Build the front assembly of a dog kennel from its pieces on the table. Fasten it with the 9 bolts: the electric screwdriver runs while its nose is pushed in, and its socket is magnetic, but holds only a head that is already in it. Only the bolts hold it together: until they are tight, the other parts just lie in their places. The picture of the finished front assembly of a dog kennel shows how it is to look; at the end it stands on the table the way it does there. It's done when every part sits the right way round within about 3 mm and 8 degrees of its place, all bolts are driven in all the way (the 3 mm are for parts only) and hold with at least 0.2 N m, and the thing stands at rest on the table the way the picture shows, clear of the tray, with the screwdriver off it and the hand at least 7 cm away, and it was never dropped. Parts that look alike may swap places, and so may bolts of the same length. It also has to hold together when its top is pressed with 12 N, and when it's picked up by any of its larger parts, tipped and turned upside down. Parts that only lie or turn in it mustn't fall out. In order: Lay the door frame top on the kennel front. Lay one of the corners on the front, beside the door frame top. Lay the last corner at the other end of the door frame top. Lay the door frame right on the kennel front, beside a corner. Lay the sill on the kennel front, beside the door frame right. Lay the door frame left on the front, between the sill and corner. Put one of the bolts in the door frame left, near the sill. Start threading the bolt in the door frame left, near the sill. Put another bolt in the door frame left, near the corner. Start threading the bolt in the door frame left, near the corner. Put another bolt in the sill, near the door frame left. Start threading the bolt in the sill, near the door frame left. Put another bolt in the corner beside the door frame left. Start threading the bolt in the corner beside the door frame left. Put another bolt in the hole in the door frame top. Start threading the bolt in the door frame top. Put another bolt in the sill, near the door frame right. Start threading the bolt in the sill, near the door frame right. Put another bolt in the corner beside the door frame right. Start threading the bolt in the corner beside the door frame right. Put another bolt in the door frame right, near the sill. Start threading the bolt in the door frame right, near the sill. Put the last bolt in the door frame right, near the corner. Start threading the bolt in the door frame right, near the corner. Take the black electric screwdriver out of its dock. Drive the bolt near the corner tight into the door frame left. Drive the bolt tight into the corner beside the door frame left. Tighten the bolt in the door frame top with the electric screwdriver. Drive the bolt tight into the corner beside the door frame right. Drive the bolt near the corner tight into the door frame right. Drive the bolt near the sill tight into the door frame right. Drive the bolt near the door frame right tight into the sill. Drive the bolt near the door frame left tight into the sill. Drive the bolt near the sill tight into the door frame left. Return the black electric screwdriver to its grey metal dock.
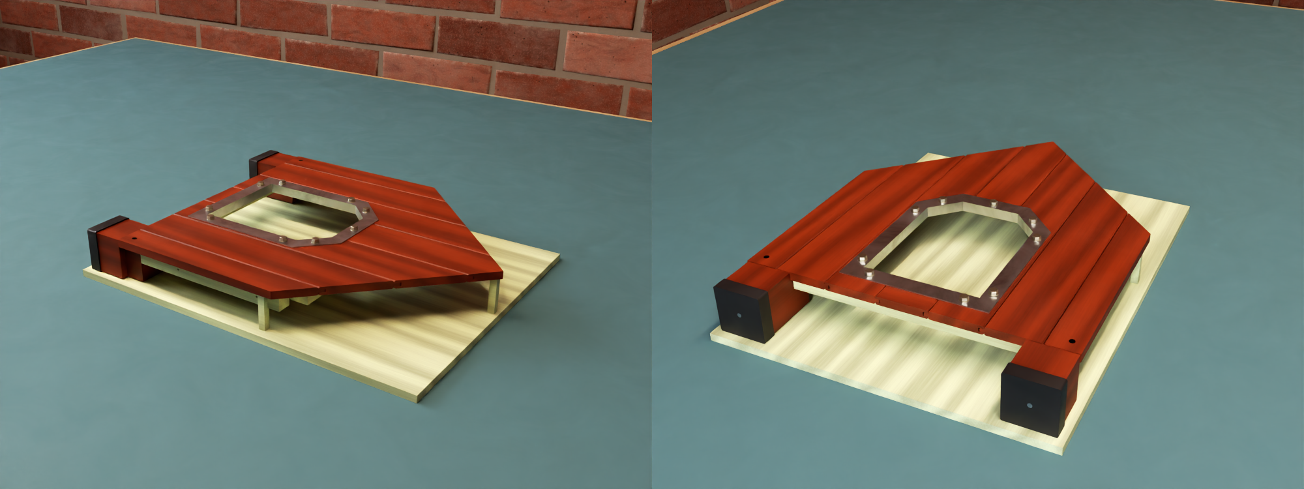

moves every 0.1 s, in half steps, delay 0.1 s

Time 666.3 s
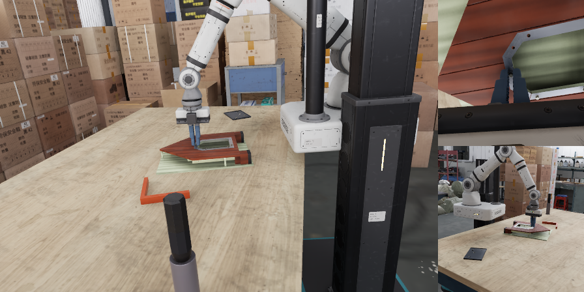C520 R476594513499600501597502474006e532461512

R500502500499608502500
R500502500499608502500
R500502500499606502500
R500500500500590500500
R500500500500550500500
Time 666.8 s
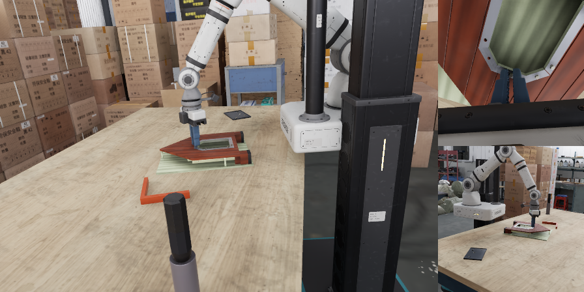C520 R476594513499600502534502406006e532461512

R500500500500516500500
hold
hold
hold
hold
hold
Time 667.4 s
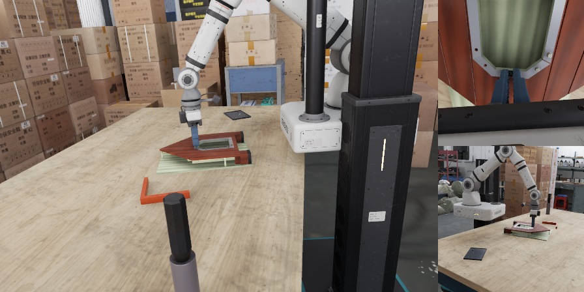C520 R476594513500600502521502402006e532461511

hold
hold
R500500500500502500515
R500498500497508501508
R500498500496508499500
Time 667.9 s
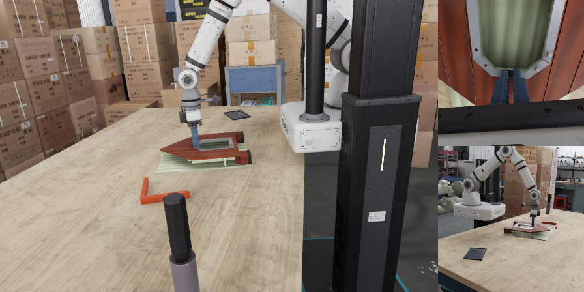C520 R476594513500600501518501402006e532461512

hold
hold
hold
hold
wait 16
R500494500
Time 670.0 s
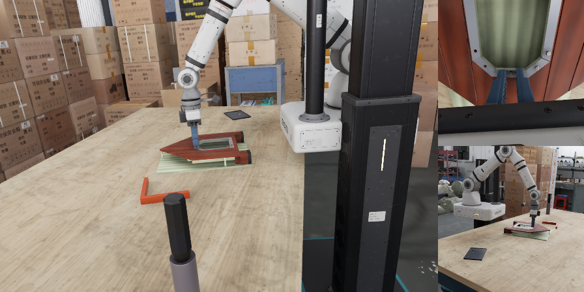C520 R476594513500600500517500401014e532461512

R499486502500498500500
R499478509500492500500
R497474519500484500497
R493476539500470500507
R490480558498456499500
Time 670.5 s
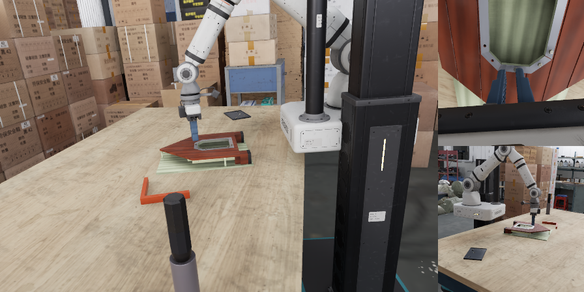C520 R475589517500600500529500404011e534459514

R489488577498444499500
R490494590497434501500
R494498598497428501500
R496498599499426502500
R503498599499426502500
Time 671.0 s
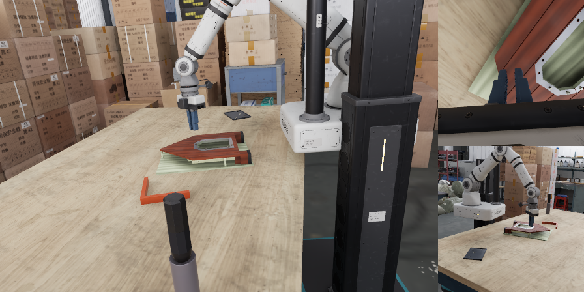C520 R473587538500600497573498432011e534460525

R507498601499424502500
R511500602498424503500
R514500601498426503500
R518498602499426504500
R521498601499424504500
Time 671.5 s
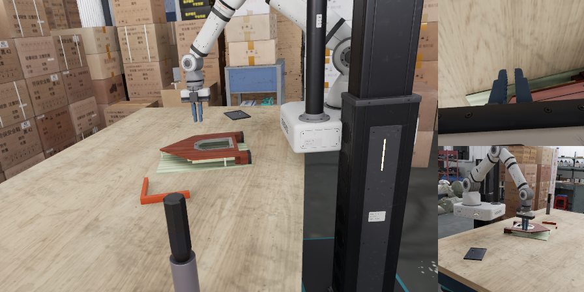C520 R476587565500600495600500494011e536463540

R525498599498424506500
R528500598498426506500
R533500597500426507500
R535502594501426506500
R538500593502426508500
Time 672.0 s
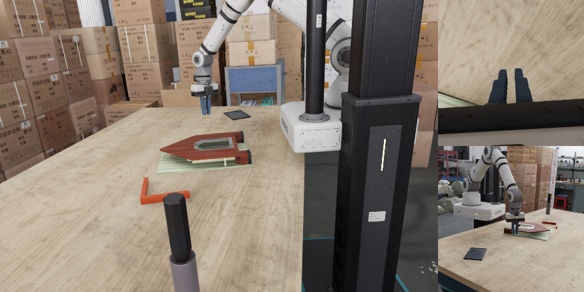C520 R484586594497600493577507564011e542466557

R541500593502426508500
R548498593502426508500
R555498590502426508500
R560498589503426509500
R566498588505426511500
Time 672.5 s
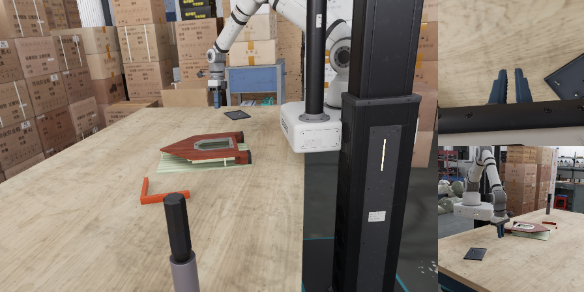C520 R495586616495599491526510596011e549469568

R568498585505426511500
R569498580506426509500
R566502574506430509500
R563508567506434509500
R556522557506446509500
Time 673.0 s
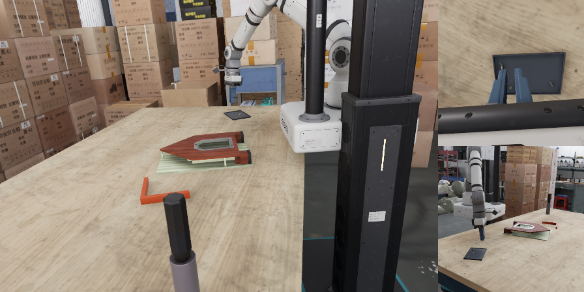C520 R515587638491599490455504589011e561473582

R544536542506458506500
R528546526505474503500
R513552513502486501500
R504546505
R500536500
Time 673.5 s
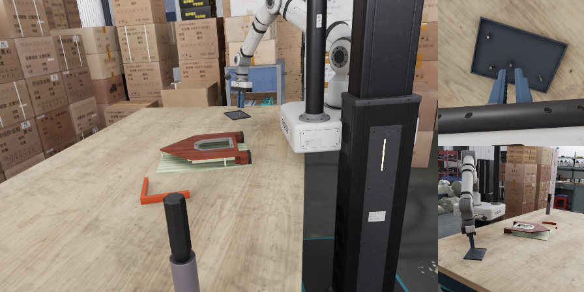C520 R521598645490599490436501577011e563481588

R501518498
hold
R500500500
hold
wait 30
R502504501500498500500
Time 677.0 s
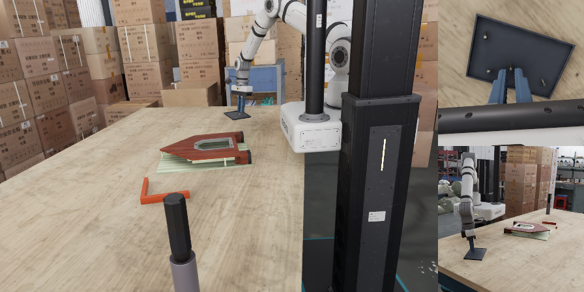C520 R521601645490599491437501577011e563482589

R502508501
R502512501
R500512500
R500510500
R500506500
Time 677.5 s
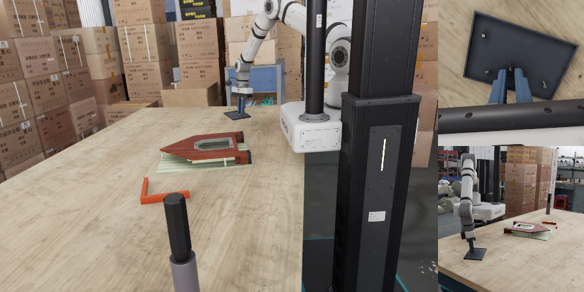C520 R522603645490599491436501577011e563484590

R500506500
R503506499
R503506499
R500500500
hold
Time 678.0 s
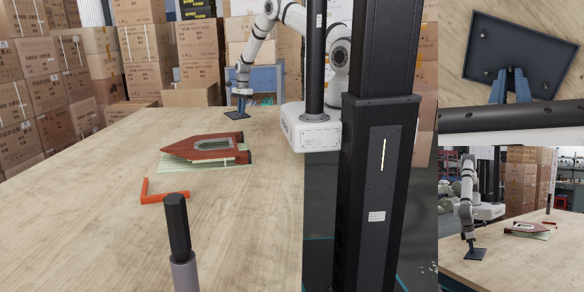C520 R522604645489599491436500577011e563484590

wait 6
R501500498
hold
hold
R500500500500500500497
hold
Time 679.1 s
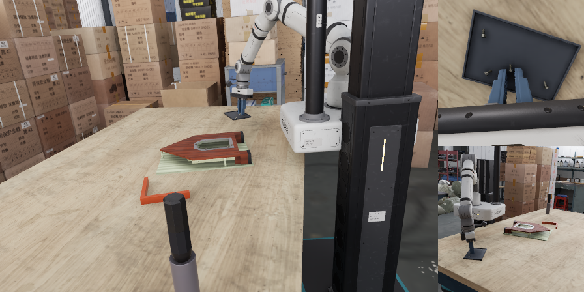C520 R522604645490599491436501577011e563484590

hold
R500500500500500500497
hold
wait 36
R500492500
R500482500
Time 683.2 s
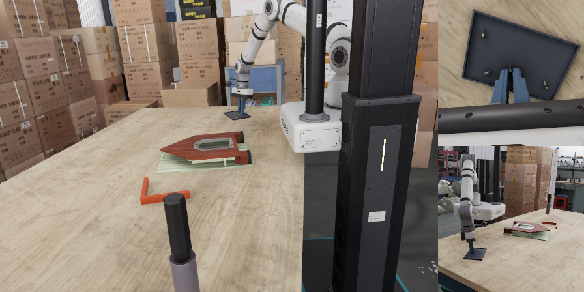C520 R522604645490599491436501577006e563484590

R500462500
R498448499
R497436491497504501500
R492436476494510498500
R485444454486520495500
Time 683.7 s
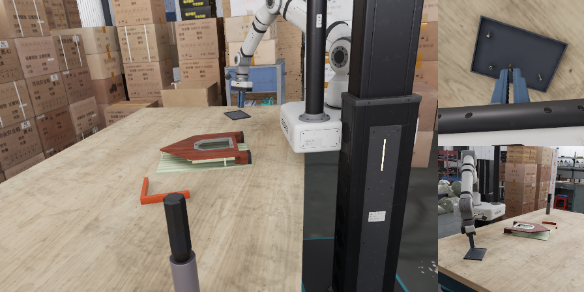C520 R521594645489599490437501577006e564478587

R481458432478530493500
R478476411473540489500
R477490395468546486500
R474496388466550482500
R475498387465550476500
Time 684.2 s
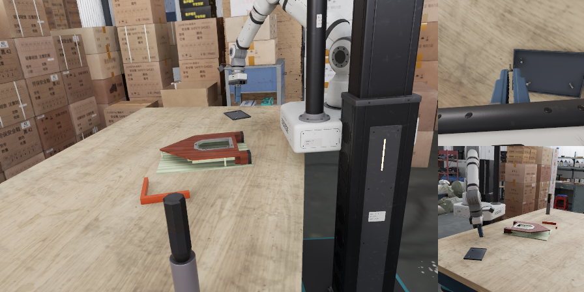C520 R516584625492596474463521590006e562470580

R478496386466550472500
R479496384465550469500
R483496382465550466500
R489496381467548463500
R493496382469548457500
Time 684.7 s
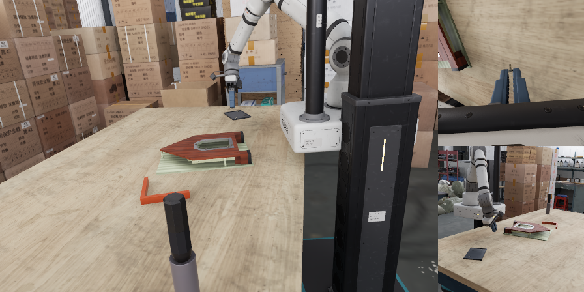C520 R510583592498584446520553582006e554468572

R495498383468546454500
R496498384469544450500
R498498385469544445500
R500498386472542442500
R501502387473540440500
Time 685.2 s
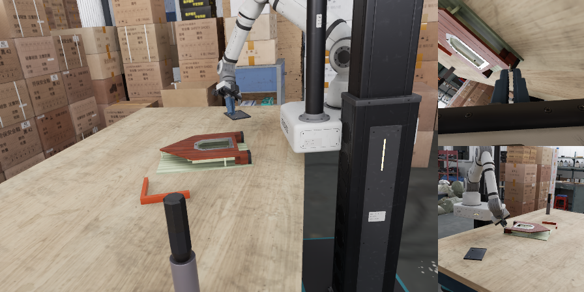C520 R509583564504568426568552552006e548469568

R504506394475536440500
R506506402477530441500
R506512420480524448500
R507516437483520457500
R505520460490512472500
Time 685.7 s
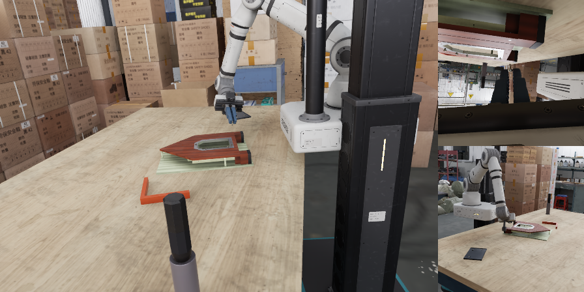C520 R510584536511544411598511517006e538476562

R504520476494506484500
hold
R501504498499502497500
hold
hold
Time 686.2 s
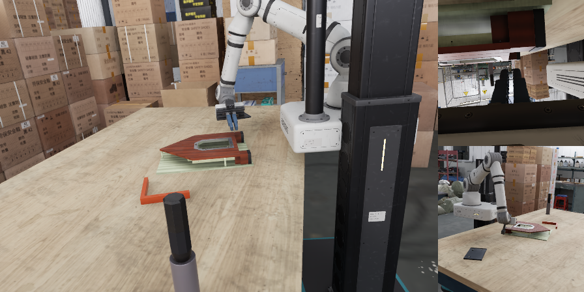C520 R511588532511540409599500512006e535479562

hold
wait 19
R498500496
R493502488
R487504479
R483506472
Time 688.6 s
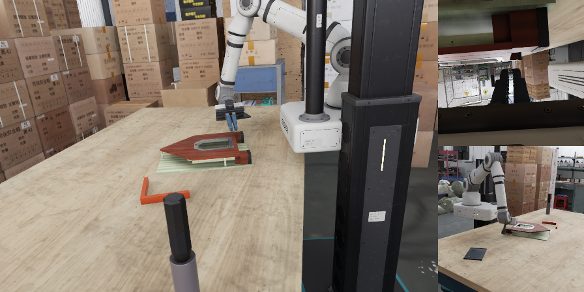C520 R510588530511540409599500512006e535480562

R484506470502500501500
R487506472
R492506480
R496508488
R497506493
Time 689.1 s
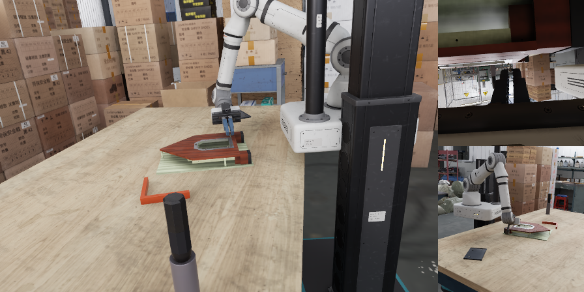C520 R507590523511541409599500512006e531481557

hold
hold
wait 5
R501502498
hold
R501504498
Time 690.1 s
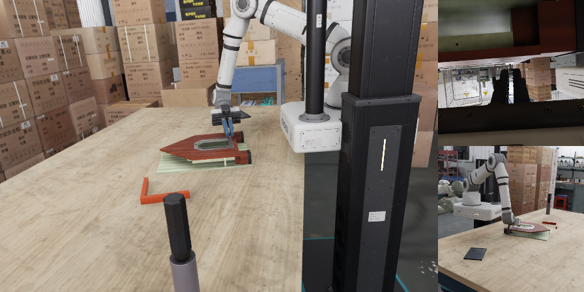C520 R507591523511540409599500512006e531481557

R501504498
R501504498
R501504498
hold
hold
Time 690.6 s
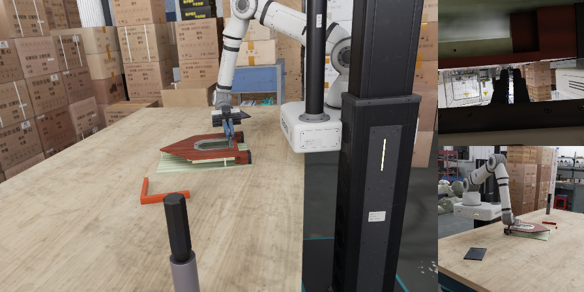C520 R507592522511540409599500512006e531482557

hold
hold
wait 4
R500502500
R499504502
hold
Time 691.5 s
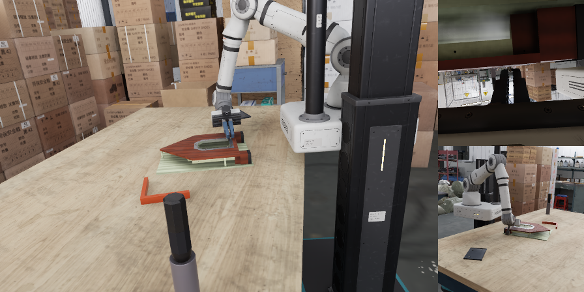C520 R507592523511540409599500512006e530482557

hold
R500502500500500500500
hold
hold
hold
R501502498
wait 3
R500502500
hold
hold
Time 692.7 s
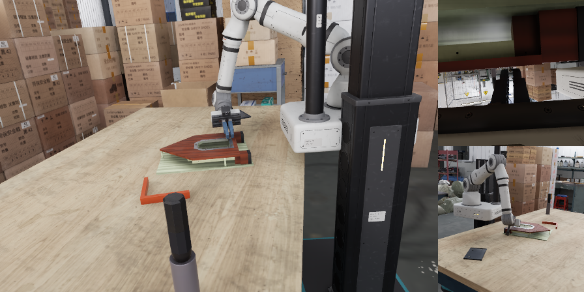C520 R507592523511540409599501512006e530482557

hold
hold
hold
hold
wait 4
R500502500500500500505
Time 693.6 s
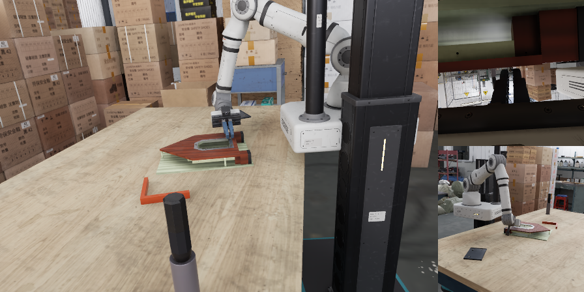C520 R507592523511540409599500512006e530482557

hold
hold
hold
R500500500
hold
hold
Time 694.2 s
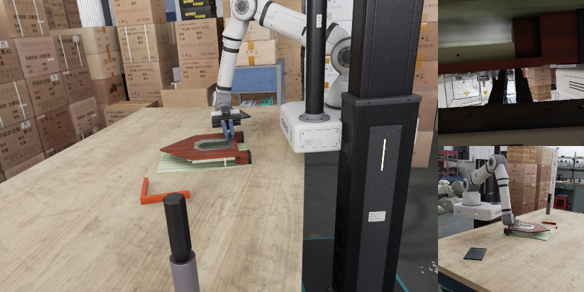C520 R506592523511540409599500512011e530483557

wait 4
R500498500
R500494500502498501500
R503488499503496507503
R509484497505486518500
R513484495507476529500
R516488494508464542500
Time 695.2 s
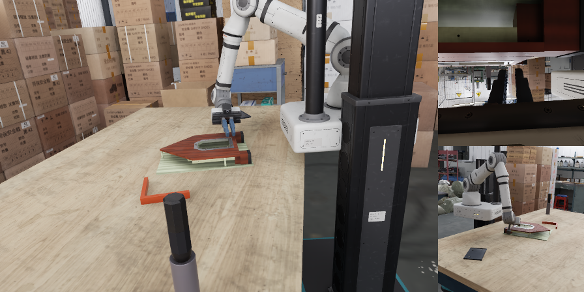C520 R508589522514545412597512522014e532478555

R521492495510456550500
R522496496509450554500
R521496497509448554500
R517496500507446553500
R514498500504444551500
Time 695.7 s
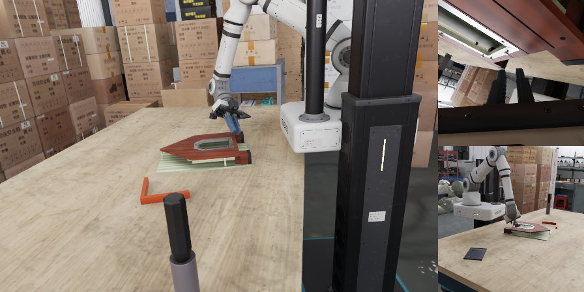C520 R513588521525561425562549561014e535468547

R513500502504442548500
R509502504502440547500
R508500506503440546500
R508502506501438544500
R507502507500436543500
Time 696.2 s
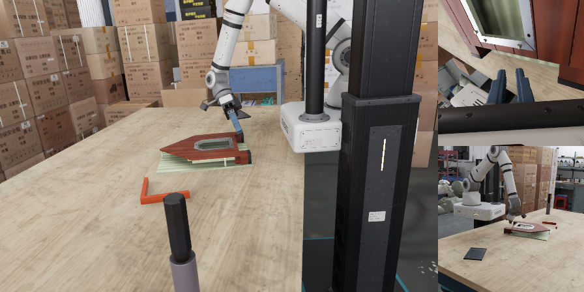C520 R516588522532574441504561579014e536463541

R504504508499436540500
R503502507499436538500
R501500506499434538500
R497500508498434535500
R497500508499432533500
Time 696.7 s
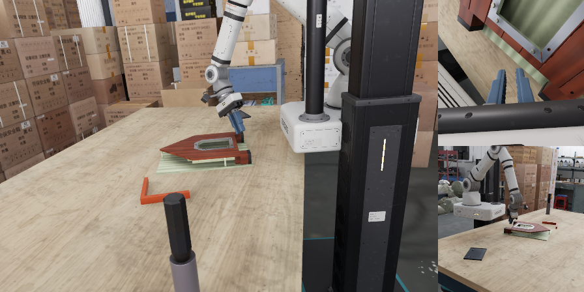C520 R516589524532587461434549557014e540456533

R496500507498432532500
R494500506499430531500
R491502506500430529500
R488500504498430528500
R489502502498430525500
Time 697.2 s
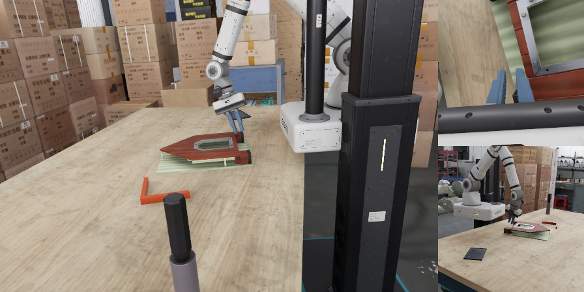C520 R514589526525594479403526501014e543452527

R489502502499428526500
R484502502500428524500
R484502499502428523500
R482502498501428520500
R482500495503428521500
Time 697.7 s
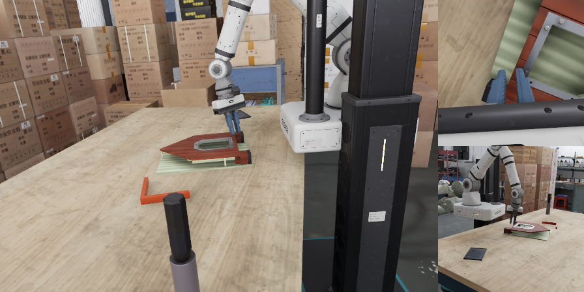C520 R510590525514599492420507440014e545450523

R482500495504428519500
R484504492505430518500
R484506492504438515500
R488508492502452511500
R493508496501472506500
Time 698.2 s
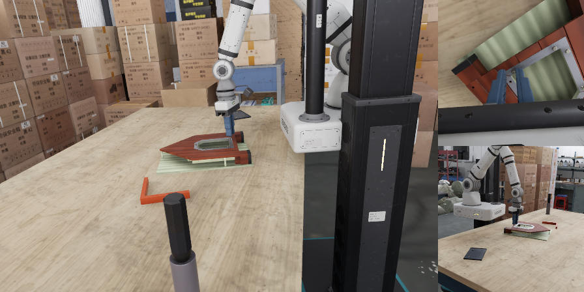C520 R506591524502600500463501407014e545449519

R497510498501488503500
R498506499501496503500
hold
hold
hold
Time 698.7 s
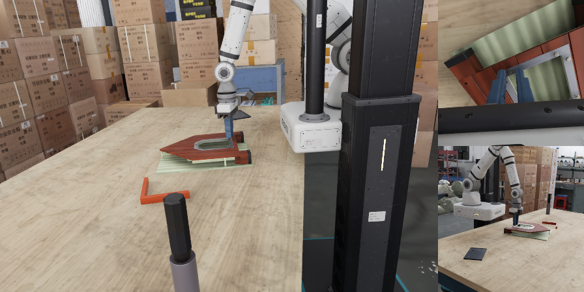C520 R506592523499600500472500404014e545449519

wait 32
R502504501
R502508501
R499508502
R499504502
R500502500
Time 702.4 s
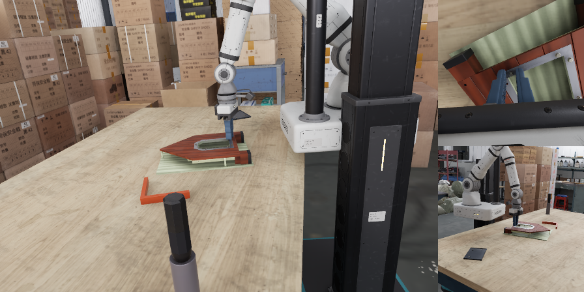C520 R506594523499600500472500404014e543450519

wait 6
R500500500
hold
hold
R503500499
hold
R502500501
hold
hold
hold
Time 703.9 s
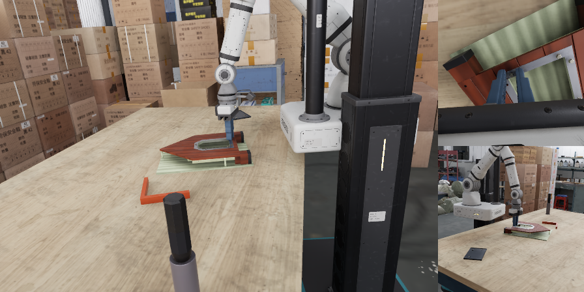C520 R506594523499600500472500404014e543450519

hold
hold
hold
R499498497
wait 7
R500498500500500500486
hold
R500500500
hold
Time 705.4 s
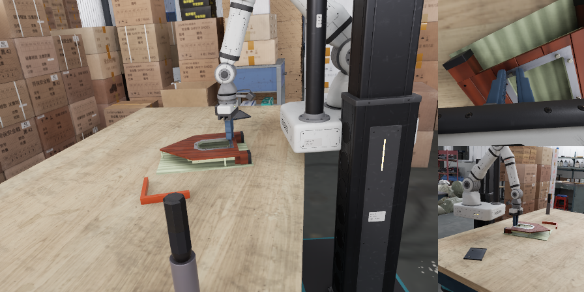C520 R506594523499600500472500404007e544450519

hold
hold
hold
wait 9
R500500500498502499500
R500502500497512501500
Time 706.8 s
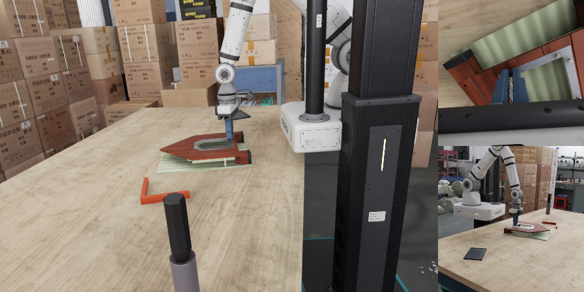C520 R506594523500600500472500404005e544450519

R500502500494526501500
R500502500496556502500
R500504500497588501500
R500504500500604500500
R500504500500608500500
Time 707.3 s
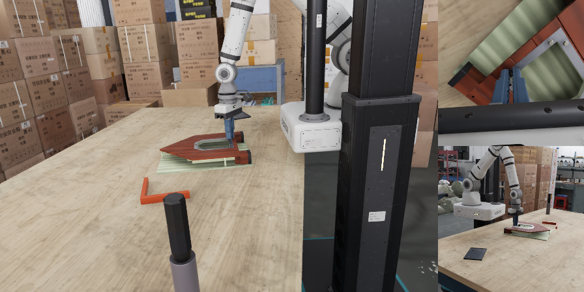C520 R506594523498600498437497422005e544450520

R500504500500608500500
R500504500500610500500
R500504500500610500500
R500504500500608500500
R500504500500608500500
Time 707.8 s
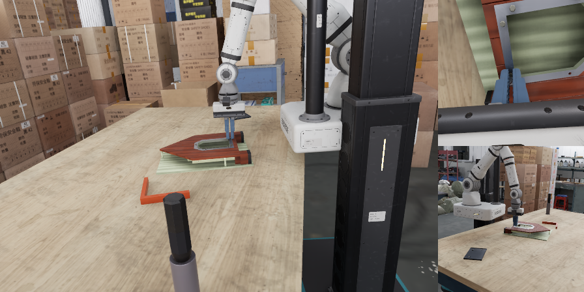C520 R506594523497600501402497520005e544450518

R500504500500608500500
R500504500499608502500
R500504500499608502500
R500504500500610500500
R502504501500610500500
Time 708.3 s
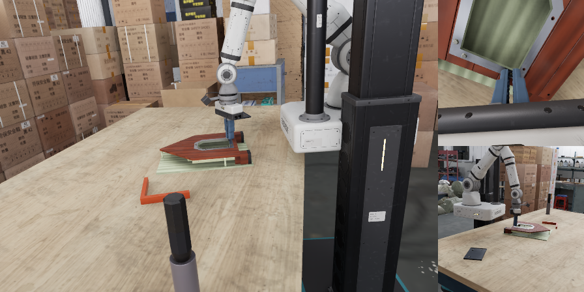C520 R506594524499600503453497588005e544450518

R502502501499608502500
R502502501499608502500
R502502501498608499500
R502502501498608499500
R500502500500608500500
